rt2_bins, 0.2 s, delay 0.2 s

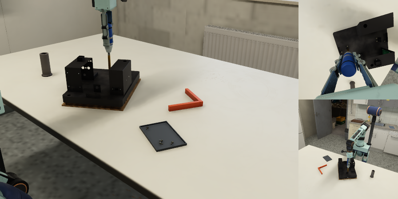R 606 42 193, 0 0 -100, -84 -54 0, 36. Base. Camera -203 -953 514, 66 62 -42, 69 -73 0

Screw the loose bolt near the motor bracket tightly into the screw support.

0 128 128 127 128 128 128 253 128 128 128
